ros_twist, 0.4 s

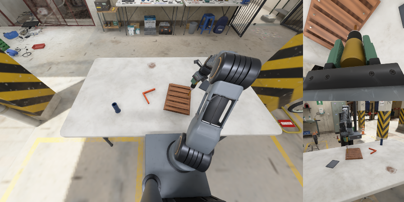R 551 -186 218, 22 11 -97, 47 -88 0, 38. Base. Camera 10 164 774, 55 -2 -83, -3 -100 0

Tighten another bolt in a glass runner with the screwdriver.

twist: {linear: {x: 0.000, y: 0.000, z: -0.005}, angular: {x: 0.00, y: 0.00, z: 0.00}}
gripper: {position: 0.028}
cmd_vel: {linear: {x: 0.000, y: 0.000}, angular: {z: 0.000}}
